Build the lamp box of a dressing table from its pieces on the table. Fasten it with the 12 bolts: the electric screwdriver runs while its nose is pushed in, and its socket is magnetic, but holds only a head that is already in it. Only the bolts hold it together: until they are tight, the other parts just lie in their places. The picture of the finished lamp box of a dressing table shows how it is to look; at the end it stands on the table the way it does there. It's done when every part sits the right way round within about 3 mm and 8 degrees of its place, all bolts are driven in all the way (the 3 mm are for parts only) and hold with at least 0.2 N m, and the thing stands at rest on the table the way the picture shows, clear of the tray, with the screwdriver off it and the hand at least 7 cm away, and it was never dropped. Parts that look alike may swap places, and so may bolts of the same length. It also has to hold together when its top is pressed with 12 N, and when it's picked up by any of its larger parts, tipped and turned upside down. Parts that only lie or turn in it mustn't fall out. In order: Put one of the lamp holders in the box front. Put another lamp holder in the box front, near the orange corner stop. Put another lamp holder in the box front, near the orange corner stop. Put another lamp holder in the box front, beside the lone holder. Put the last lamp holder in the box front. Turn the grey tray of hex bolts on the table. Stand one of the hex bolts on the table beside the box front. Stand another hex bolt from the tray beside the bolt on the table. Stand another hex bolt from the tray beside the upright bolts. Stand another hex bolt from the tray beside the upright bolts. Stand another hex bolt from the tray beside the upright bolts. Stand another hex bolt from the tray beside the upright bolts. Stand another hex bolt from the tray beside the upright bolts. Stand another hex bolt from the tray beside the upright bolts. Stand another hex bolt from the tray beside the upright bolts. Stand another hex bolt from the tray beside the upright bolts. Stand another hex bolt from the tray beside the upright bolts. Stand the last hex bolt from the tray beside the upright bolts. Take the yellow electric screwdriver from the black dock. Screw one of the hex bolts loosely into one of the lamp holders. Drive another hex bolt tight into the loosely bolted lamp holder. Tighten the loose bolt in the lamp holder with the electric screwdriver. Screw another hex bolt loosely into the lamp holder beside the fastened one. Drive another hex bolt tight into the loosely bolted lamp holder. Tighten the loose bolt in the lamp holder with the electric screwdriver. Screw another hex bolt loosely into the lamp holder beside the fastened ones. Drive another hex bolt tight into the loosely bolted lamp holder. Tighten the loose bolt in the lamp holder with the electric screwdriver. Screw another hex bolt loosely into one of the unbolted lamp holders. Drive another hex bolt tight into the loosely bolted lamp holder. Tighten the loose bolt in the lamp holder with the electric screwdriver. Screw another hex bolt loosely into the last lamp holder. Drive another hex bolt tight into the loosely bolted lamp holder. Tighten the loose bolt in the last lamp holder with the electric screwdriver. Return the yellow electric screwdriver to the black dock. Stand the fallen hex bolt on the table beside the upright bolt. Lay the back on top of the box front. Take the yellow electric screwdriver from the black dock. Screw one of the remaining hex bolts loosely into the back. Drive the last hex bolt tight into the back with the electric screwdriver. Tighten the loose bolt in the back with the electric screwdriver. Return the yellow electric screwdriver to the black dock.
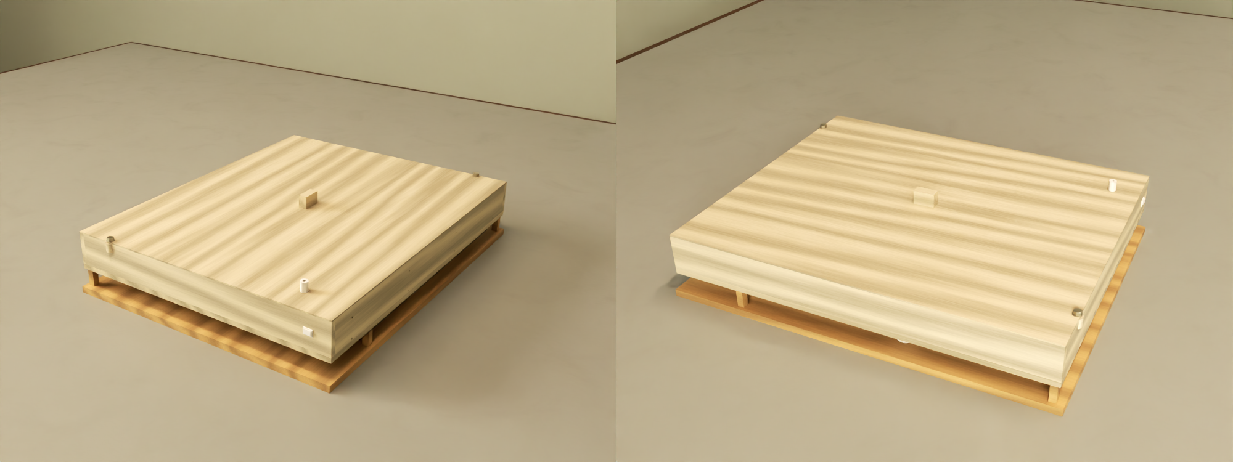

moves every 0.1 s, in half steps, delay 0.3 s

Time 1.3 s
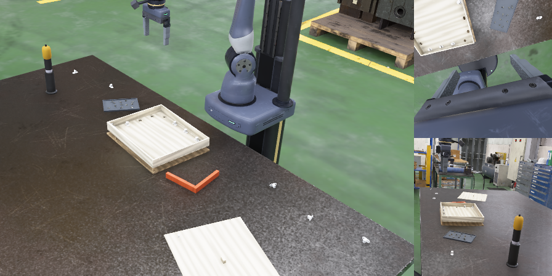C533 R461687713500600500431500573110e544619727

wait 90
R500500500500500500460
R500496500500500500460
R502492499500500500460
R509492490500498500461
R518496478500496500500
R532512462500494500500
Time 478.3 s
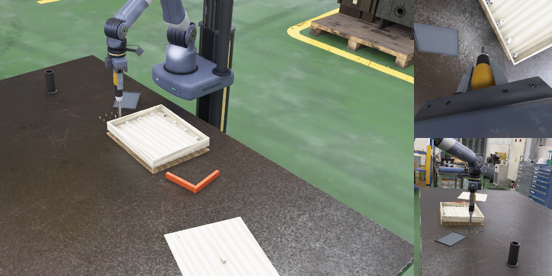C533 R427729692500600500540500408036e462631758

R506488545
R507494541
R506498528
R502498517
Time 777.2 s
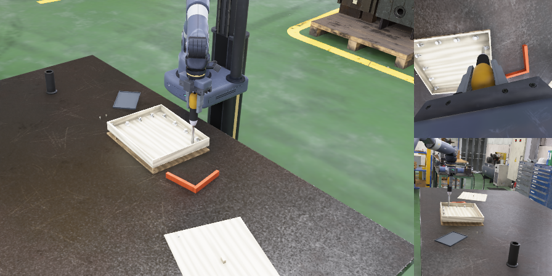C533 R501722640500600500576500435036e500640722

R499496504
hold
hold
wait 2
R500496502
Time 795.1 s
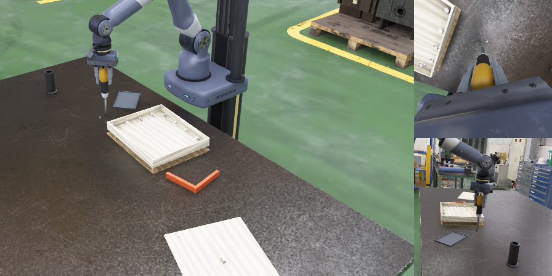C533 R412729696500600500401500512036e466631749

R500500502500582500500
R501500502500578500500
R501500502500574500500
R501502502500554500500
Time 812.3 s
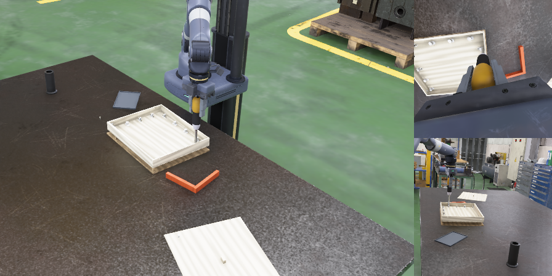C533 R504724637500600499576499435036e501643719

hold
hold
hold
hold
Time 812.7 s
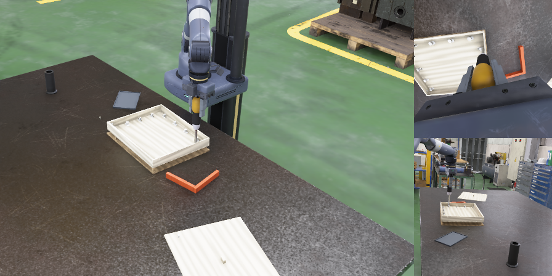C533 R504724637500600499576500435036e501643719

hold
hold
hold
R501500504
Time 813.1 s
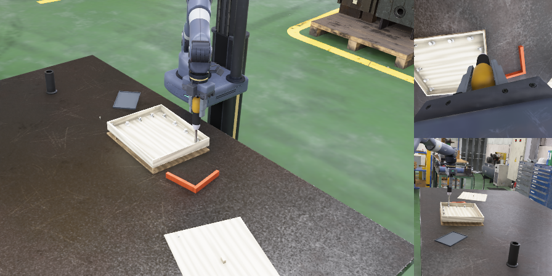C533 R504724637500600499576500435036e501643719

R501498504
R500498502
hold
hold
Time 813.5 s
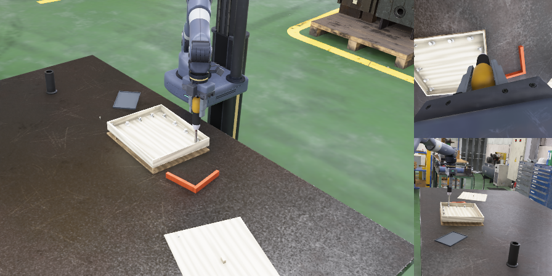C533 R504724637500600499576500435036e501643719

R501498504
hold
hold
hold
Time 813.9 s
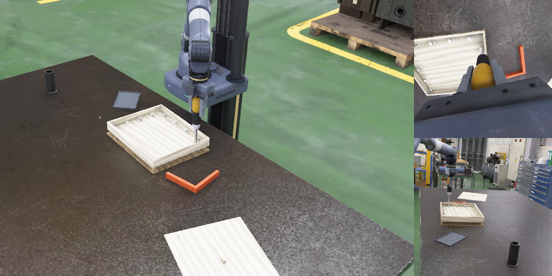C533 R504724636500600500576500435036e501643719

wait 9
R499500504
R499504504
R501506502
R501510502
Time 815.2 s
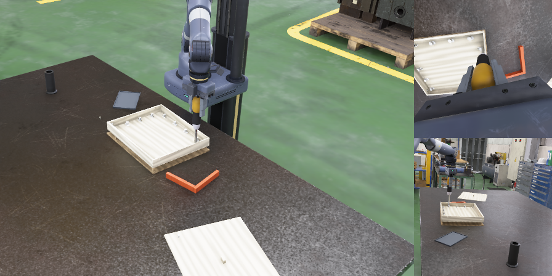C533 R504724637500600499576500435036e501643719

hold
hold
hold
hold
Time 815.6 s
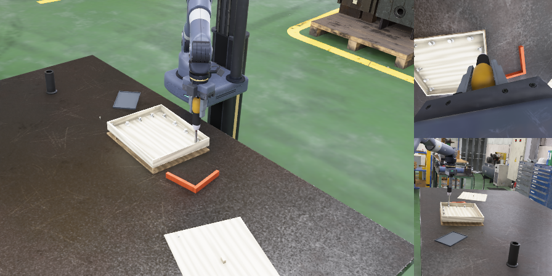C533 R504724637500600499576500435036e501643718

hold
hold
hold
hold
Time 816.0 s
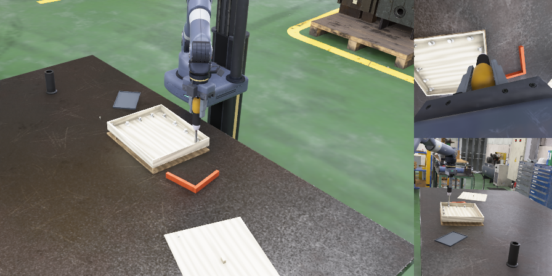C533 R504724637500600499576500435036e501643718

hold
hold
hold
hold
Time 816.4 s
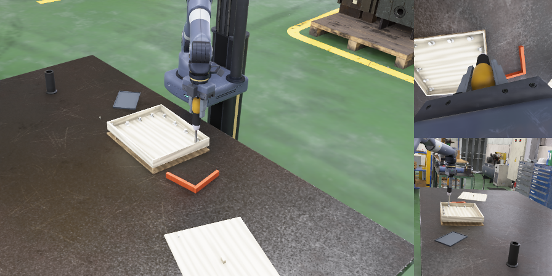C533 R504724637500600500576500435036e501643718

hold
hold
hold
hold
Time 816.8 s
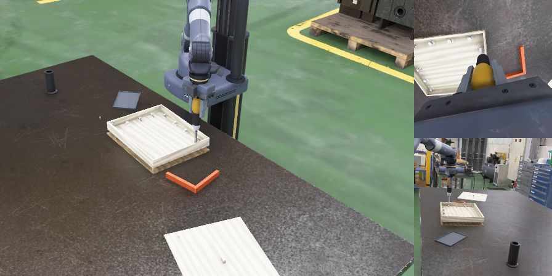C533 R504724637500600499577500436036e501643718

hold
hold
hold
hold
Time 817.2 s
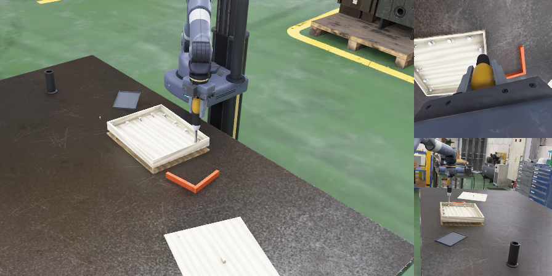C533 R504724637500600500576500436036e501643718

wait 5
R499502504
R499500504
R499498504
R499496504500498500500
R499496504500494500500
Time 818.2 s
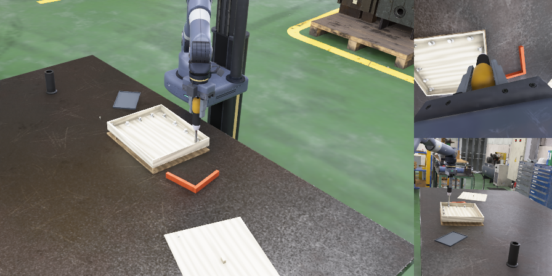C533 R504724637500600499576500436036e501643718

R500496502502490500500
hold
R499494504500498500500
R499492504
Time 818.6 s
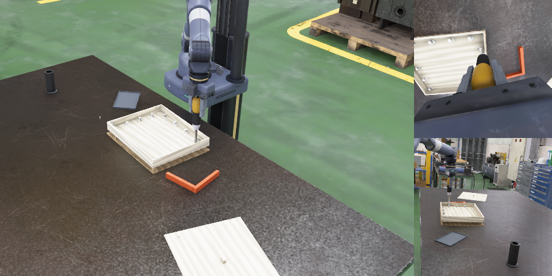C533 R504724637500600499578500438036e501643719

R500490502
hold
hold
hold
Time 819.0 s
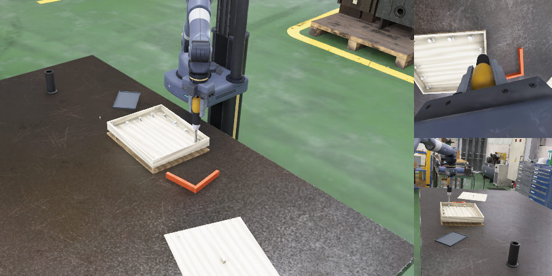C533 R504724637500600499580500440036e501643719

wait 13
R499494504
R499484504
R499476504
R494480509
R490490516
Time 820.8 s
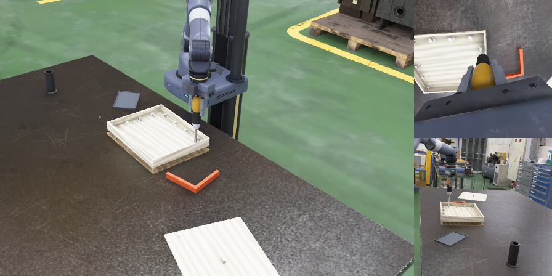C533 R504723637500600500580500439036e501643719

R487494520
R488496516
R493500511
R497506505
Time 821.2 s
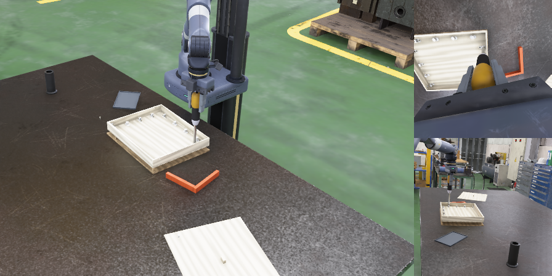C533 R503720638500600500580500439036e500641721

R500506502
R500504502
R500502502
R500504502
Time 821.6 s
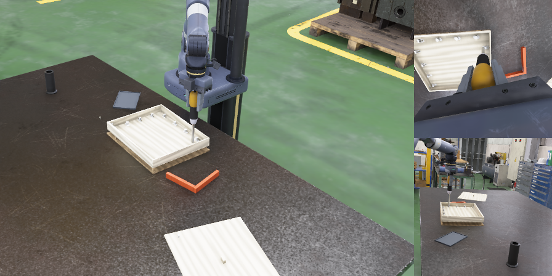C533 R501721640500600500580500439036e500640722

R500504502
R499504504
R499502504
R499502504
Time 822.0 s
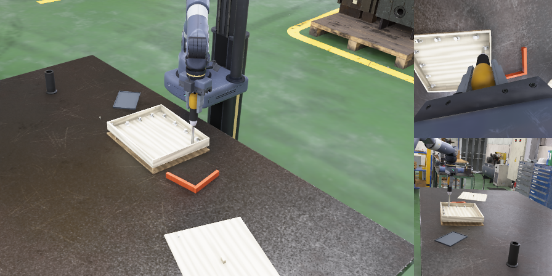C533 R501722640500600500580500439036e500640722

R500504502
R501504502
hold
hold
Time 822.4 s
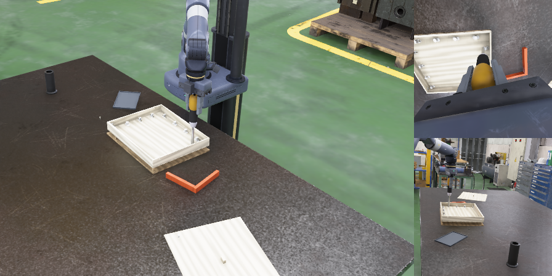C533 R501724640500600499580499439036e500640722

R500504502
hold
hold
hold
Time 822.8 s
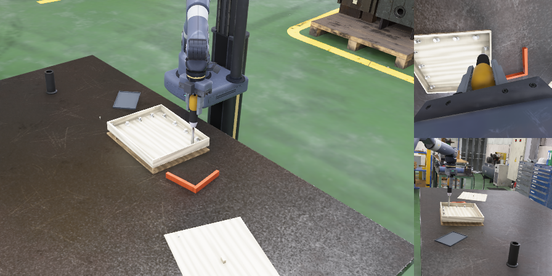C533 R501724640500600499580500439036e500640722

hold
hold
hold
hold
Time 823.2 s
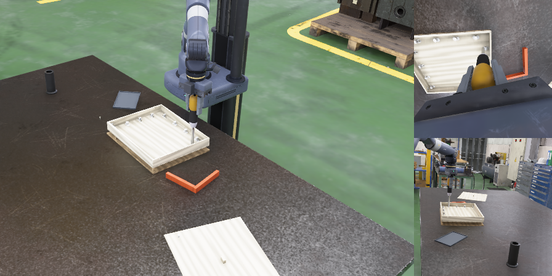C533 R501724640500600499580500439036e500641721

hold
hold
hold
hold
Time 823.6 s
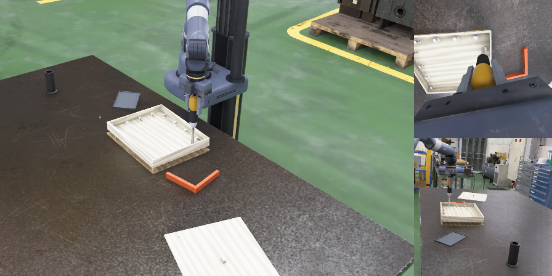C533 R501724640500600499580500439036e500641721

hold
hold
hold
hold
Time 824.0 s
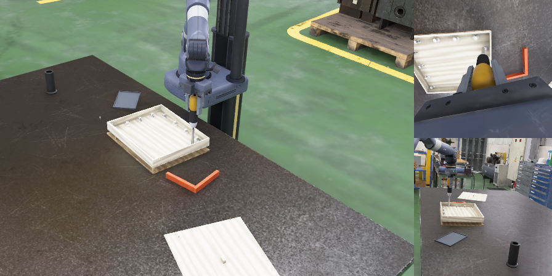C533 R501724640500600499580500439036e500641721

R499506504
R499510504
hold
R500508502
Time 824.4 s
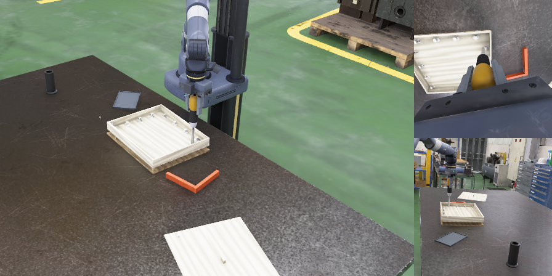C533 R501724640500600499580500439036e500641721

hold
hold
hold
hold
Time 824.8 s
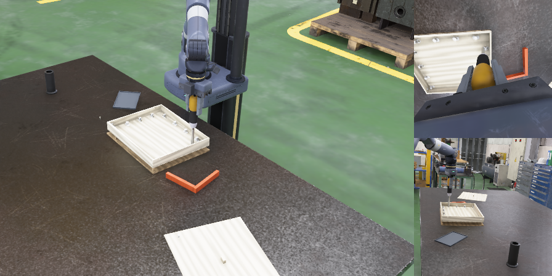C533 R501724640500600499580500440036e500641721

hold
hold
hold
hold
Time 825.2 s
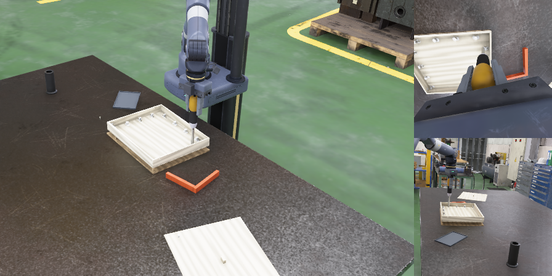C533 R501725640500600499580500440036e500641721

hold
hold
hold
hold
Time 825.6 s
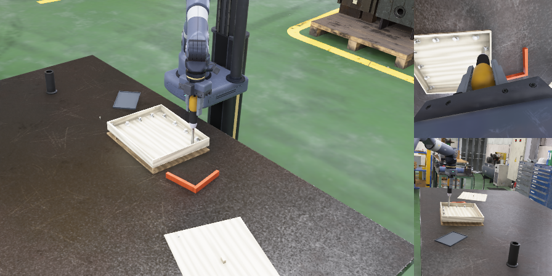C533 R501725640500600499580500440036e500641721

hold
hold
hold
hold
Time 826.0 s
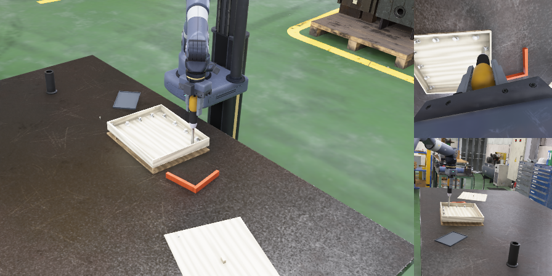C533 R501725640500600499580500440036e500641721

hold
hold
hold
hold
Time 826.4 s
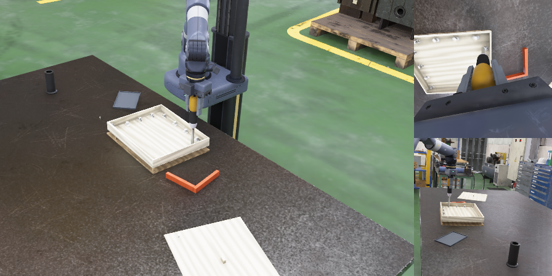C533 R501725640500600499580500440036e500641721

R499504504
R499500504
R500498502
R500496502
R500498502502498500500
R499498504500492500500
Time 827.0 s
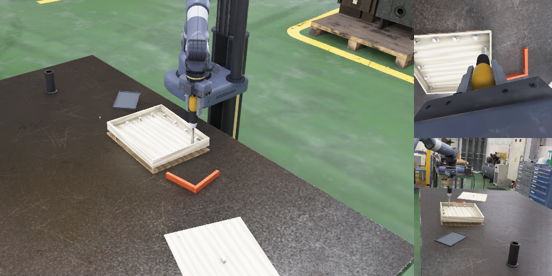C533 R501724640500600499580500440036e500640721

R499496504500490500500
R499494504
R500492502502498500500
hold
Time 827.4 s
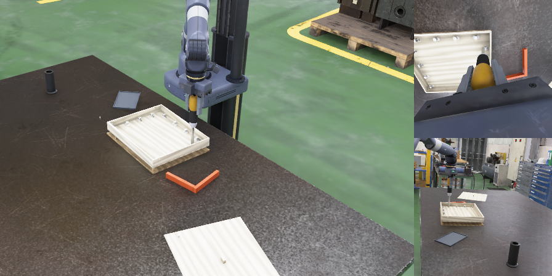C533 R501724640500600500581500442036e500640721

R499490504
hold
hold
hold
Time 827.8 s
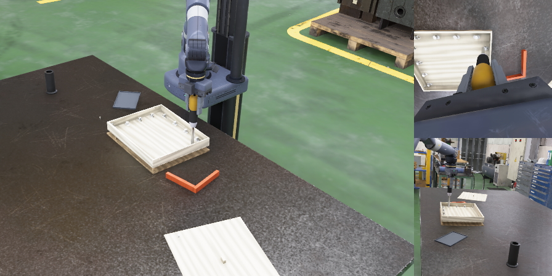C533 R501724640500600500583500444036e500641721

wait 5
R501498502498500500500
hold
R500496502
hold
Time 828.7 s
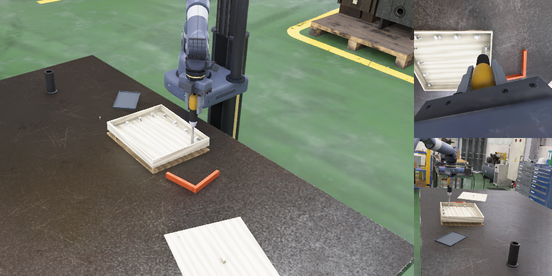C533 R501723640500600500583500444036e500641721

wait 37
R500492502
R500484502
R499468504
R496456507
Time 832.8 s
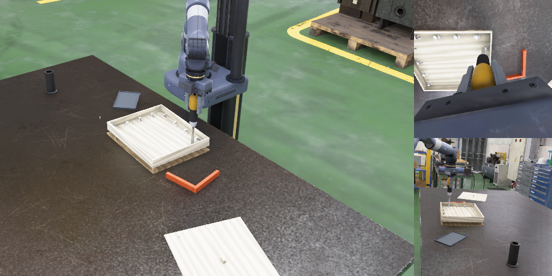C533 R501723640500600500583500444036e500640722

R477442517500506500500
R456434530500510500500
R434444544500514500500
R420458551500516500500
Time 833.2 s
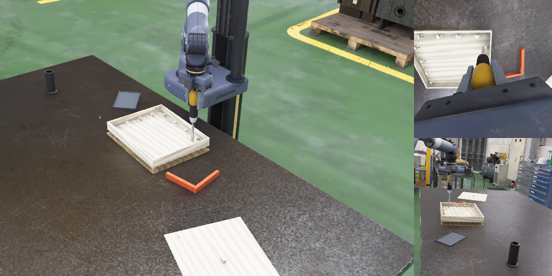C533 R501718640500600500583500444036e500639723

R416470552500518500500
R413474553500520500500
R415480554502518500500
R410482557502518500500
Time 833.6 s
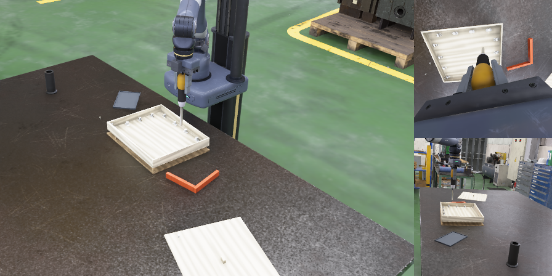C533 R488706649500600499577500436036e495633732

R413482555500518500500
R415484556500520500500
R413486555500520502500
R408486556500518502500
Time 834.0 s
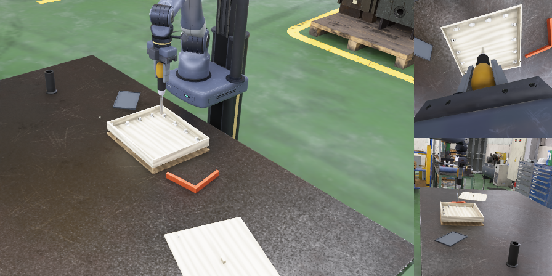C533 R469702660500600500567500426036e489629741

R413486555500518500500
R412486557500520500500
R413486555500518502500
R413486555501518502500
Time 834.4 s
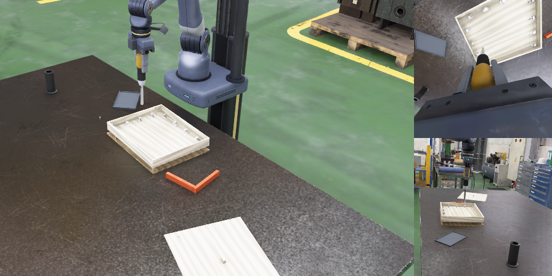C533 R449700672500600500555499417036e484626748

R413486555502520500500
R413488555500520500500
R411488555500518500500
R413490555500518500500
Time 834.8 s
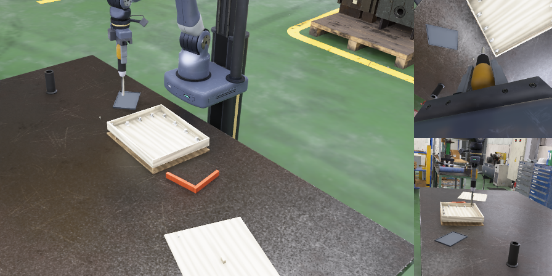C533 R430697684500600500543500410036e479626752

R412490557500520500500
R412490557500520502500
R413492555501518502500
R413492553502518500500
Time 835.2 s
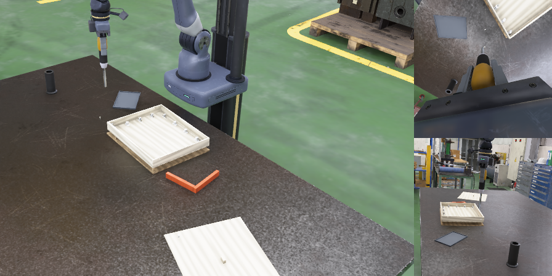C533 R411695696501600500529500404036e471627754

R413494555500520500500
R413498555500520502500
R413502555500518502500
R415508554500518500500
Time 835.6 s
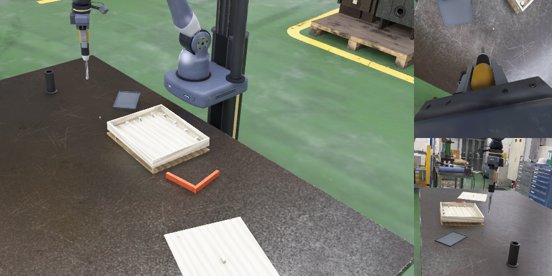C533 R391694708501600500515500401036e461631755

R429514547500516500500
R441520539500514502500
R463522526500508502500
R480520514500504500500
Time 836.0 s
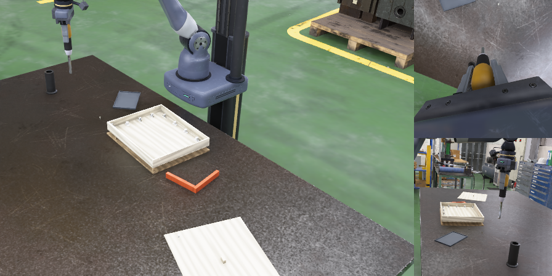C533 R372695720501600500501500400036e448638756

R492514506
R500506502
R502500500
hold
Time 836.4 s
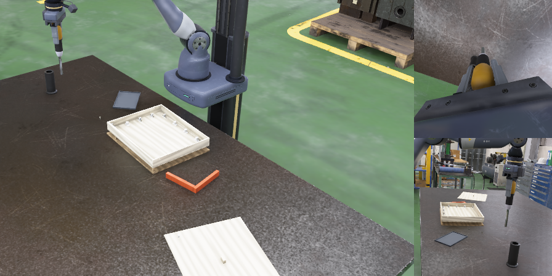C533 R363700726500600500493500400036e441644757

hold
hold
hold
hold
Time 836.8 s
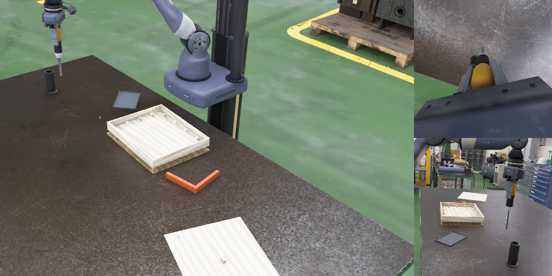C533 R362701726500600500493500400036e441644757

hold
B500499500
B500491500
B500476500
B500461500
B500452500
B499452500
B499462500
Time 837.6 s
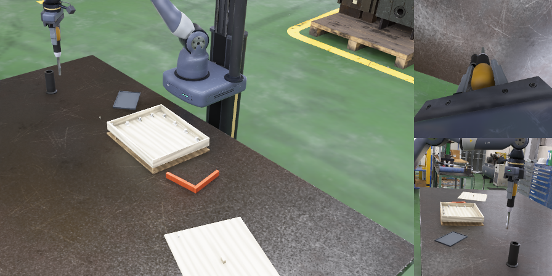C533 R360701728500600500493500400036e438644760

B500476500
hold
hold
hold
